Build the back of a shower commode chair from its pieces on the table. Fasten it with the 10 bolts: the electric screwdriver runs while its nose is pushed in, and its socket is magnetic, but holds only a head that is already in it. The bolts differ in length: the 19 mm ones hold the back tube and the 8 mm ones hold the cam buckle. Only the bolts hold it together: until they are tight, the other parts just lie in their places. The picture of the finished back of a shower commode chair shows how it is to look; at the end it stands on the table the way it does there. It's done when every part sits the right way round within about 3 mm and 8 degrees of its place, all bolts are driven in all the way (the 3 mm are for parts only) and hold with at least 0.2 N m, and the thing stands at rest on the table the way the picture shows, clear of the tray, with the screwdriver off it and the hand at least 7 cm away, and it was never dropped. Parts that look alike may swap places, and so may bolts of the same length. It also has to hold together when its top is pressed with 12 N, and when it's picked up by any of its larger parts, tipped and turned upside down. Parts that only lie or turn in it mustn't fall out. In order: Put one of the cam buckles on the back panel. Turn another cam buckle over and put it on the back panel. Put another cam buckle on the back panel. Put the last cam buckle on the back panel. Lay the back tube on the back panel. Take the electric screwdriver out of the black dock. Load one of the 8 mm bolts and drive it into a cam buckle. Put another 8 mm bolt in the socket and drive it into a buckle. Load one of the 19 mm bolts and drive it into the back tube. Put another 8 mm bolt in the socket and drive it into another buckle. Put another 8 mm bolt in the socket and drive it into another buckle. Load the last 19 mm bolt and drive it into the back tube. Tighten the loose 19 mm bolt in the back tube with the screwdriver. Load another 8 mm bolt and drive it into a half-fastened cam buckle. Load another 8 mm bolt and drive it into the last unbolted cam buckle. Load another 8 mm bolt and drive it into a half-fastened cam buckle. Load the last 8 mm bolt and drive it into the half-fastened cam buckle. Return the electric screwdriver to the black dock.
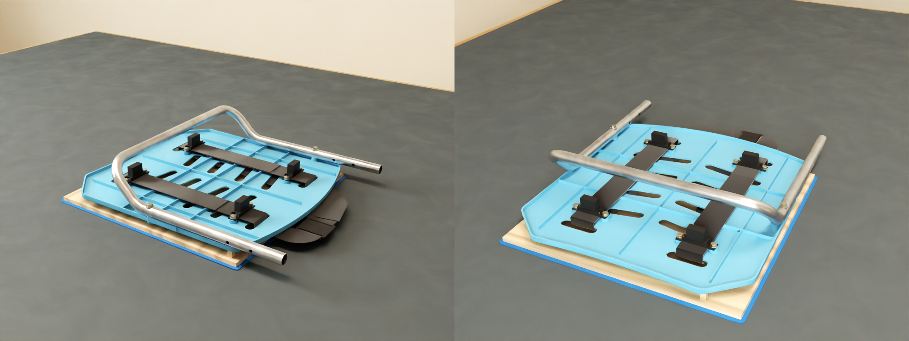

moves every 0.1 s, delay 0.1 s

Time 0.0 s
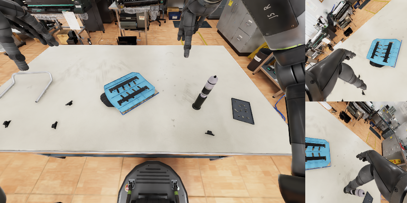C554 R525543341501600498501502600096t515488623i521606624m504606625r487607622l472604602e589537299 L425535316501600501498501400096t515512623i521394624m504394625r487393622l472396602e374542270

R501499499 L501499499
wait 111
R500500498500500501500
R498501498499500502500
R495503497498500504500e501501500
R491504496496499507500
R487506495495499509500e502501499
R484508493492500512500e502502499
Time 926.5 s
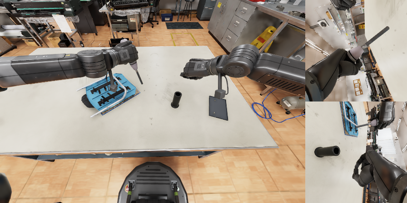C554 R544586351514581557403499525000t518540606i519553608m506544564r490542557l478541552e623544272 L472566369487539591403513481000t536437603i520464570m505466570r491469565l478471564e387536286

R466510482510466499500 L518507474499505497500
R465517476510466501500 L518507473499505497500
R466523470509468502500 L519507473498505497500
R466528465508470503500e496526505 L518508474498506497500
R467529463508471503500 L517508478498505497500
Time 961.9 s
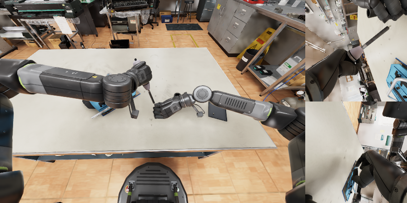C553 R504612323438559552436502423001t518536606i518559608m507544574r490540566l479539559e614571280 L482575344464548580410504457000t536437603i520464570m505466570r491469565l479471564e401538297

hold
hold
hold
hold
Lr498487488
Li501490485
Ll500488484
hold
hold
hold
hold
hold
hold
hold
hold
Ll499489484
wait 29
Lr499487488
hold
hold
hold
hold
hold
hold
hold
hold
hold
hold
hold
hold
hold
hold
hold
hold
hold
hold
Lr498488488
hold
hold
hold
Ll500488484
hold
hold
hold
hold
hold
hold
hold
hold
hold
Ll499489484
hold
Lr499487488
hold
hold
hold
hold
hold
hold
hold
hold
hold
Lr498487488
hold
hold
hold
hold
hold
hold
hold
hold
L499498499
L493496505500498500500e496496497
L483493513500497501500
R501497502499503499500 L471490523501495502500i502490485
R504494506497506498500 L462488531501494503500
R509489513495511497500 L457486535501493504500e479495484
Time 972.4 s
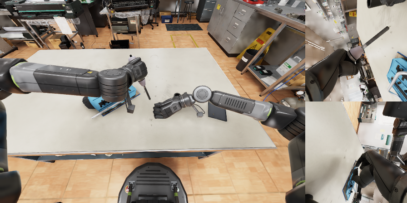C553 R504612323440560553435501424001t518536606i518559608m507544574r490540566l479539559e613571280 L475573350459546579412503453000t536437603i520464570m505466570r491469565l478471564e398537295

R514484519493516496500 L455486536501493505500
R519480525491521495500 L453487533502493505500
R521477529489525494500 L451488529503492505500i501490485e484497485
R522476531488527493500 L448490524503491506500
R523474533488528492500e498460507 L446493520502490507500
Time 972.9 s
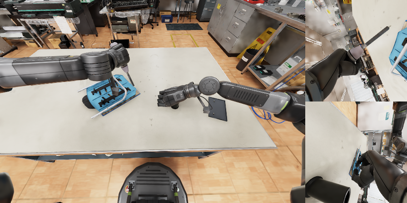C553 R514603336466573559413498451001t518536606i518559608m507544574r490540566l479539559e616558281 L450567368444538573420497441000t536437603i520464570m505466570r491469565l478471564e388535286

R524474533488528492500 L444496515502489507500
R524474534488528492500 L443499512503488507500e486504486
R522476531488528493500 L443501509503488508500
R522478529489528493500 L444505505503489508500
R522483525489529493500 L444511499503488508500
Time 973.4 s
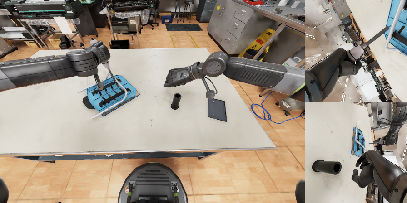C553 R526595350498585552401503490001t518536606i518559608m507544574r490540566l479539559e614545283 L426567374429528564431491428000t536437603i520464570m505466570r491469565l478471564e382538281

R522483523490530493500 L445514493503488508500e486511485
R520486517491530494500e487477507 L448517486503488508500
R520490512492530495500 L451521480503488508500
R519491508493529495500 L463521482503491506500
R519495504493529495500 L476526485502494504500
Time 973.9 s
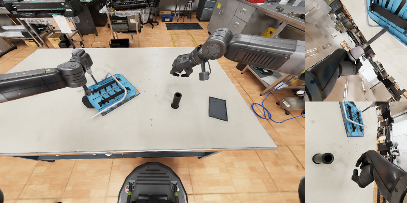C553 R538587357529591530410516540001t518536606i518559608m507544574r490540566l479539559e607531287 L399575367414514549449487415000t536437603i520464570m505466570r491469565l478471564e374543271

R517497503494525495500 L489523492500497502500
R514498502496521496500e490488504 L497518497r499487489
R509499500498513498500 L501509499500499500500
R504498499 L502503499
L501500498
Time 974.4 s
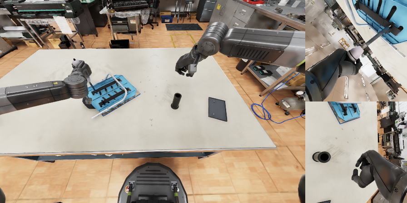C553 R544587358540591514425523562001t518536606i518559608m507544574r490540566l479539559e604528288 L396584365412511547452486413000t536437603i520464570m505466570r491469565l478471564e374547271

hold
R500499499500500500500
hold
L501498499500500499500l500488484
hold
hold
Li501490485
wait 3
Lr498488488
hold
Ll499489484
hold
L501499499
L501500499
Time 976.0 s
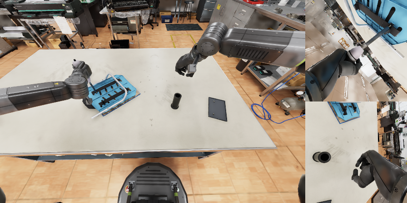C553 R544587358540591513426524563001t518536606i518559608m507544574r490540566l479539559e604528288 L396584365412511547452487413000t536437603i520464570m505466570r491469565l479471564e374547271

L501501499
L501500500
Lm500488490
L501498501
L500498499
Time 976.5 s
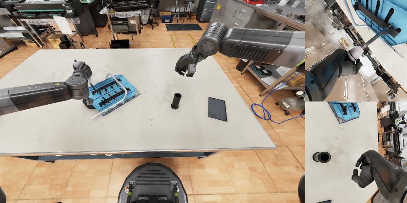C553 R544587358540591513426524563001t518536606i518559608m507544574r490540566l479539559e604528288 L396585366412512547452487413000t536437603i520464570m506466570r491469565l478471564e375548272

L499498498
L500498497
L501498497
L503498498
L503498499
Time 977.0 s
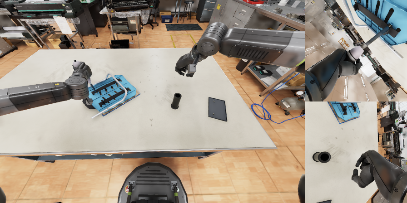C553 R544587358540591513426524563001t518536606i518559608m507544574r490540566l479539559e604528288 L396585365412512547452487413000t536437603i520464570m506466570r491469565l478471564e374548272

L503498501
L501498501
L500498501m499488489
L499497499
L499497498
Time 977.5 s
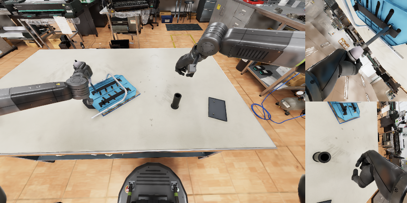C553 R544587358540591513426524563001t518536606i518559608m507544574r490540566l479539559e604528288 L396586366412512547452486413000t536437603i520464570m505466570r491469565l478471564e375548272

L500497497r499487489
hold
L502498498
hold
L502499500m500488489
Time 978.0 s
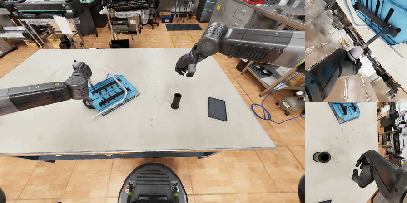C553 R544587358540591513426524563001t518536606i518559608m507544574r490540566l479539559e604528288 L396585365412511547452487413000t536437603i520464570m505466570r491469565l478471564e374548272

L501498500
hold
hold
hold
hold
hold
Lr498487488
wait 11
L500499498
L499499499
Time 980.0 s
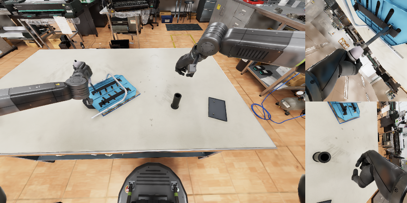C553 R544587358540591513426524563001t518536606i518559608m507544574r490540566l479539559e604528288 L396585366412511547452487413000t536437603i520464570m505466570r491469565l478471564e375548272

L498499499
L499498498
L500498497
L502498497
L503498499
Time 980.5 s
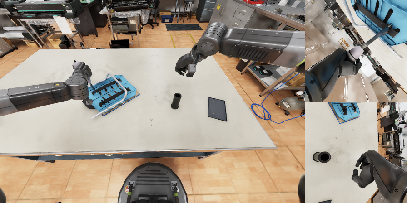C553 R544587358540591513426524563001t518536606i518559608m507544574r490540566l479539559e603528288 L395586365412512547452487413000t536437603i520464570m505466570r491469565l478471564e374548271

L503498500
L502498501
L500498501
L499498500
L499498498
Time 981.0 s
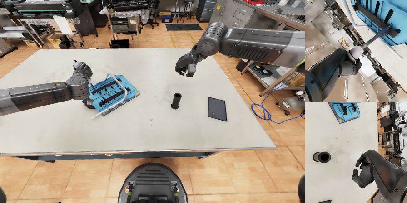C553 R544587358540591513426524563001t518536606i518559608m507544574r490540566l479539559e604528288 L396586366412511547452487413000t536437603i520464570m505466570r491469565l478471564e375548272

hold
L501498497
hold
L502498499
hold
